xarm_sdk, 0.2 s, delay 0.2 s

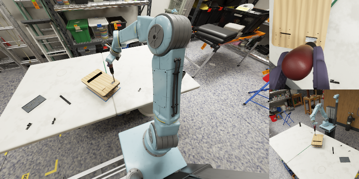R 601 129 292, 30 39 -87, 80 -60 1, 34. Base. Camera 10 159 678, 59 -21 -78, -34 -94 0
arm.set_servo_cartesian([600.6, 129.4, 291.6, 179.5, -29.9, 53.5])
arm.set_gripper_position(407)
base.move(0.0, 0.0, 0.0)

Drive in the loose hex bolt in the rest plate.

arm.set_servo_cartesian([601.0, 129.8, 285.5, 179.6, -29.5, 53.4])
arm.set_gripper_position(304)
